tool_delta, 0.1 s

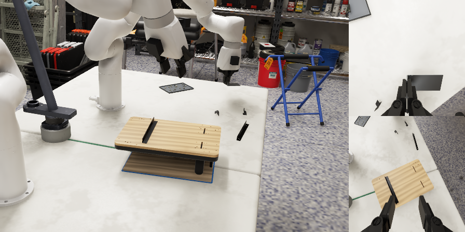R 11 280 967, 26 89 38, 82 0 -57, 47. L 271 513 1617, -4 100 -1, 93 4 35, 1. Camera 610, 2 40 91, 100 -5 0

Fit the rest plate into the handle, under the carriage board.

R522483502486495528501 L468470488510500499499
